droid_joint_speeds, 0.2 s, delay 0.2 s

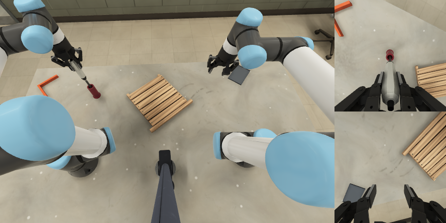R joints -3 -19 123 107 84 8, 420 -280 236, 6 10 -99, 18 98 11, 61. L joints -18 -14 114 100 89 4, 465 411 265, 0 -1 -100, 38 -92 1, 27. Camera -97 -3 844, 45 -2 -89, -5 -100 0

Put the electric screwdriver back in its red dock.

[-0.11, 0.02, 0.05, 0.02, 0.08, -0.28, 0.29, -0.01, 0.08, 0.22, 0.30, 0.00, -0.01, 0.80]
